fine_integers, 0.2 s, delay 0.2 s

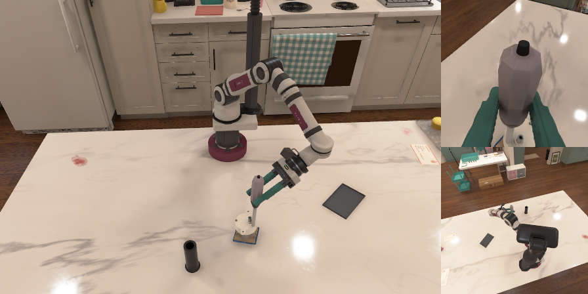R 477 57 220, 29 -81 -51, -94 -35 0, 32. Camera 1133 -48 964, -77 1 -64, 3 100 -2
47740,5654,21989,19104,-13303,10812,3177

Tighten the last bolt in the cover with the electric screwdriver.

47796,5720,21239,19088,-13279,10818,46
